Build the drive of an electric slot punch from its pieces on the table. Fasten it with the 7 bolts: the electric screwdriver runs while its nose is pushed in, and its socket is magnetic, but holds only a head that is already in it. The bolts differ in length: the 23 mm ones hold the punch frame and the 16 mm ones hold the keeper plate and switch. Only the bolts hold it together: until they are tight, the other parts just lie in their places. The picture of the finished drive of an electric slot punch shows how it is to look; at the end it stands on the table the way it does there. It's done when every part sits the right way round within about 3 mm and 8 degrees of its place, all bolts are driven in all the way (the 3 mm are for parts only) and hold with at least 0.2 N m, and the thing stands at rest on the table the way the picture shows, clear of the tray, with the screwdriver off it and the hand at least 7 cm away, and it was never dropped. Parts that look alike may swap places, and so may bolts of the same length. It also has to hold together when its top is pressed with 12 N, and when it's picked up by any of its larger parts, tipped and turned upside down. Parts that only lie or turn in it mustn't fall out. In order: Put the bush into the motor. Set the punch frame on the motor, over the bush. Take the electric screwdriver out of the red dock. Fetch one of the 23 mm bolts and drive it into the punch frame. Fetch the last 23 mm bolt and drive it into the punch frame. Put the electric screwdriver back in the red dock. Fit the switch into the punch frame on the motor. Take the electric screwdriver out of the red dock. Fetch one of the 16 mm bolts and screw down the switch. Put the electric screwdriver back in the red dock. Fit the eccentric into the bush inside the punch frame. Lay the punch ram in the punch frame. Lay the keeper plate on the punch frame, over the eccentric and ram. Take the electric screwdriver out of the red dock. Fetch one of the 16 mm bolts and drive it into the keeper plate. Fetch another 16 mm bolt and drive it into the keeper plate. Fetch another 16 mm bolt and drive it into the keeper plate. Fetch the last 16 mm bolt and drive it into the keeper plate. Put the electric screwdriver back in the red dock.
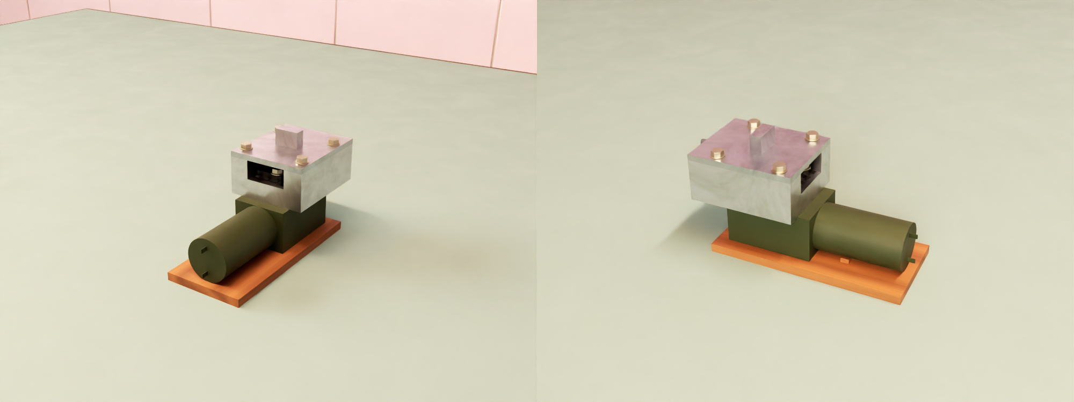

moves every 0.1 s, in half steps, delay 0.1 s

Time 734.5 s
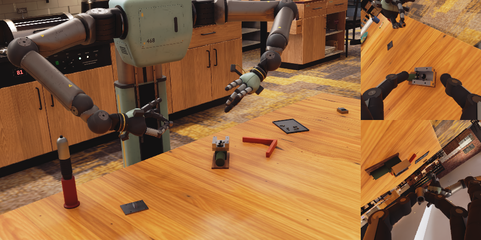C520 R477630618584519550467445577008t500486644i523578645m500512646r477587641e363564625 L532626644426553459501561579049t500541645i523398629m500474647r477397629e605557743

R535482530505500469500 L430506479467504532500t500489500
R518488518503500483500 L430506480467504532500t500488500e485568469
R507494510503500492500 L430504479467504532500t500497499m500505499
L431504478468502531500t500490497i500502502m500517495r500504503
L434502479471500527500t500482494i500505504m500529488r500506505
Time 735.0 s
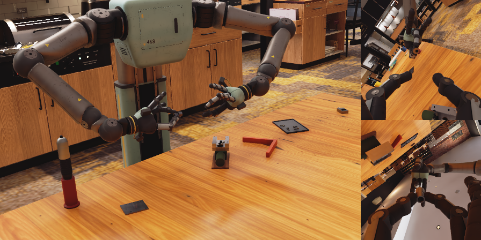C520 R484626623586500551456450574008t500486644i523578645m500512646r477587641e367573624 L512627637413515452483580557032t500529645i523398629m500479646r477397629e602575737

L442500481476500520500t500480493i500506505m500526487r500506505
L455498484485500514500t500502502i500498498m500485505r500497497
L469498486493498508500r500495496
L481498494e491508482
L492498497
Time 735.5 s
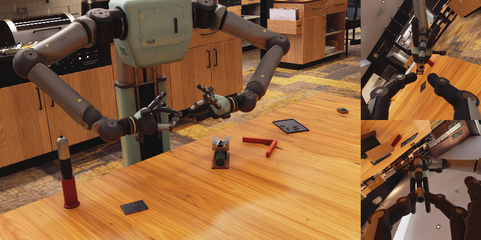C520 R484626623586500551456450574008t500486644i523578645m500512646r477587641e367573624 L500626632413495452471585544021t500521644i523399630m500483646r477398630e594590729

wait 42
Rt500512495
hold
hold
hold
hold
hold
hold
hold
hold
L499500503
L494500501
L488498497498500501500
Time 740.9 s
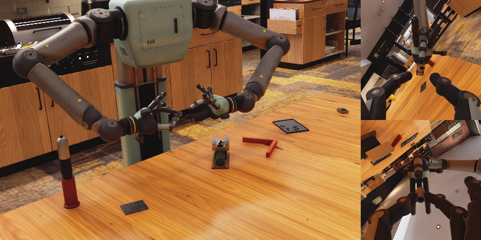C520 R484626623586500551456450574008t500486644i523578645m500512646r477587641e367573624 L499627631413495451471585544029t500524645i523398629m500478647r477397629e594590727

L480498490496500502500
L473498486496498502500
L472496487497498504500
L476496492
L487498495
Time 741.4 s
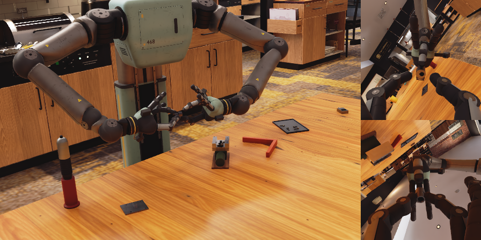C520 R484626623586500551456450574008t500486644i523578645m500512646r477587641e367573624 L493626628413492451469585542029t500524645i523398629m500478647r477397629e591593723

L495498498
hold
L501498502
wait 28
Lt500498500m500502500
Lt500494500m500506500
Lt500491500m500509500
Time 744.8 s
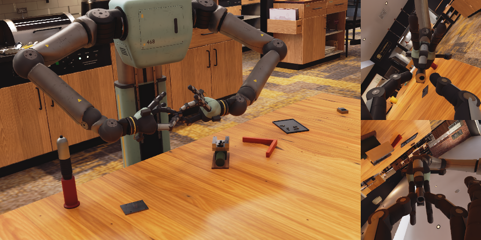C520 R484626623586500551456450574008t500486644i523578645m500512646r477587641e367573624 L491626627413492451468585542027t500523645i523398629m500479647r477397629e590594722

Lt500495500m500505500
Lt500495500m500505500
Lt500497499m500505498
Lt500492497i500502502m500514494r500503503
Rm500483493 Lt500486494i500504504m500522489r500506505
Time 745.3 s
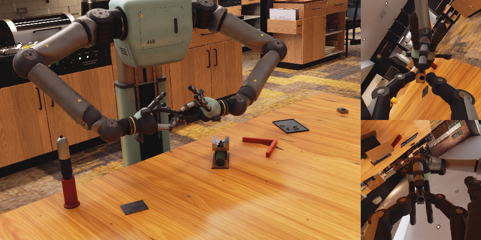C520 R484626623586500551456450574008t500486644i523578645m500512646r477587641e367573624 L491626627413492451468585542014t500517645i523398629m500485647r477397629e590594722

Lt500485493i500506505m500523489r500507506
Lt500485493i500506505r500506505
Rt500511495m500482492 Li500506505r500506505
Lt500486494i500507505r500507505
Li500507504
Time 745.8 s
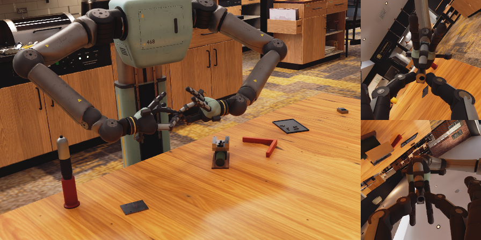C520 R484626623586500551456450574008t500486644i523578645m500512646r477587641e367573624 L491626627413492451468585542012t500516644i523405636m500486646r477406637e590594722

Li500507504
Li500507504r500504502
Rt500509497m500486494 Li500507504r500504502
Rt500503499m500494498 Li500507504r500504502
Rt500499500m500501500 Li500507503r500505503
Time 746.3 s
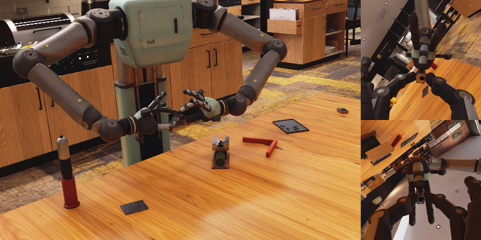C520 R484626623586500551456450574009t500486644i523578645m500512646r477587641e367573624 L491626627413492451468585542012t500516644i523417642m500486646r477414641e590594722

Lr500505503
Rt500499500
Rm500500499
Rt500498500m500502500
Rt500493500i500507496m500508500r500504497
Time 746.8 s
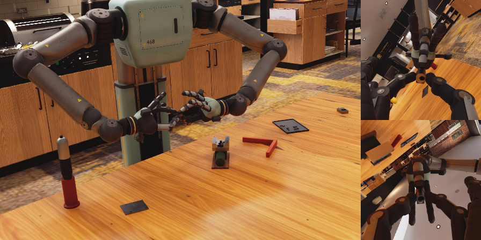C520 R484626623586500551456450574013t500484645i523578645m500514646r477587641e367573624 L491626627413492451468585542012t500516644i523423645m500486646r477419644e590594722

Rt500492500i500514492r500508494
Rt500494500i500516491m500505500r500509494
Rt500498500i500516490r500510492
Ri500511491r500508493
Ri500507494r500506495
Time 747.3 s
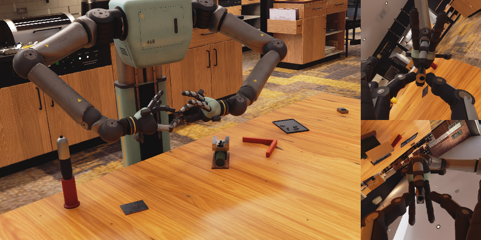C520 R484626623586500551456450574027t500477645i523596634m500521647r477597634e367573624 L491626627413492451468585542012t500516644i523423645m500486646r477419644e590594722

Rr500504497
Ri500503498
R498498501
R492498497
R478500491
R463500483
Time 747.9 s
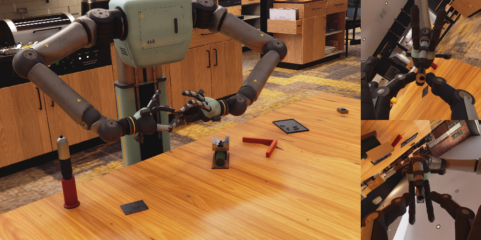C520 R483626623586500551456450574027t500477645i523603629m500521647r477602629e366573624 L491626627413492451468585542012t500516644i523423645m500486646r477419644e590594722

R452498474 L499498503
R448498472
R460498477
R478496486
R488496494
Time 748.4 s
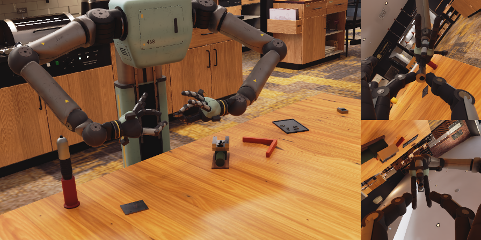C520 R471626616586500551456450574027t500477645i523602629m500521647r477602629e362571627 L491626627413492451468585542012t500516644i523423645m500486646r477419644e590594722

hold
hold
R502498504
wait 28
Lt500485494
hold
hold
hold
hold
hold
hold
hold
hold
hold
hold
hold
hold
hold
hold
hold
hold
hold
hold
hold
hold
R500494500495500504500 L504498503503500496500m500522490
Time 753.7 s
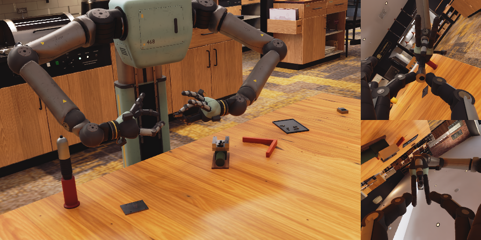C520 R470626615586500551456450574027t500477645i523602629m500521647r477602629e361571627 L491626627413492451468585542012t500516644i523423645m500486646r477419644e590594722

R498492496491500509500t500499500m500501500 L510500502507500492500
R498492481484500517500t500498500m500502500 L521502501517498481500
R493496463475498526500 L529504504527498469500
R486506440466496534500m500501500 L535504503534498461500e531408490
R480520423460496542500 L538508504540498454500
